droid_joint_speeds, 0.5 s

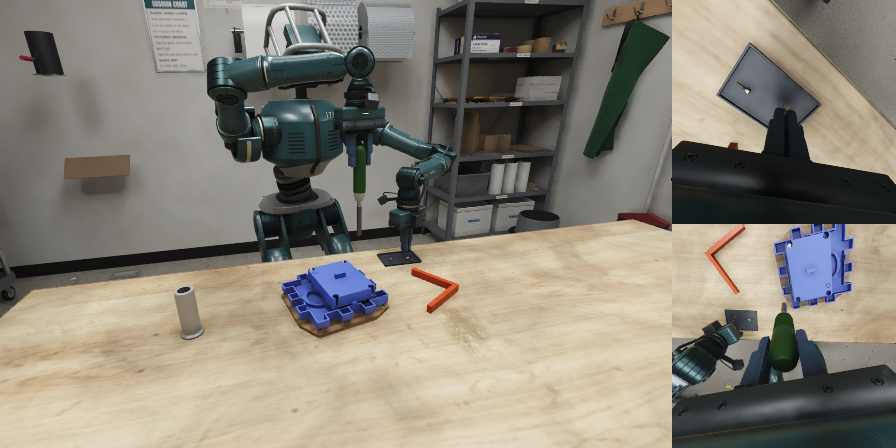R joints 118 14 -100 77 -63 94 60, 482 -36 324, 0 0 -100, 2 -100 0, 30. L joints 62 40 -77 105 69 -90 75, 428 156 39, 0 0 -100, -22 98 0, 3. Torso joints 348. Base. Camera 1174 -435 466, -84 41 -35, 44 90 -2

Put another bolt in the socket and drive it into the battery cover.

[0.04, -0.16, 0.00, 0.01, 0.07, -0.06, 0.16, 1.00, -0.10, 0.12, 0.35, 0.05, 0.33, 0.20, 0.47, 1.00, 0.001, 0.000, 0.000, 0.000]
